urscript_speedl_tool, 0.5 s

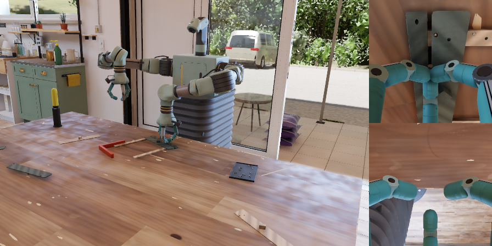R -335 362 1593, 0 100 0, -48 0 88, 34, tips 0 -25 132, 22 13 133, -22 12 132. L -75 516 1376, 0 100 0, -32 0 -95, 0, tips 0 7 134, 7 -4 134, -7 -4 133. Base. Camera 536, 1 29 96, 100 -3 0

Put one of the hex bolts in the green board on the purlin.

speedl(in_tool([0.000, 0.000, 0.000, 0.00, 0.00, 0.00]), a=5) # right
rq_move(194) # right
set_thumb([0.000, 0.000, 0.000]) # right
set_index([0.000, 0.000, 0.000]) # right
set_middle([0.000, 0.000, 0.000]) # right
speedl(in_tool([-0.001, 0.000, 0.004, 0.00, 0.00, 0.00]), a=5) # left
rq_move(255) # left
set_thumb([0.000, 0.000, 0.000]) # left
set_index([0.000, 0.000, 0.000]) # left
set_middle([0.000, 0.000, 0.000]) # left
set_base([0.000, 0.000, 0.000])
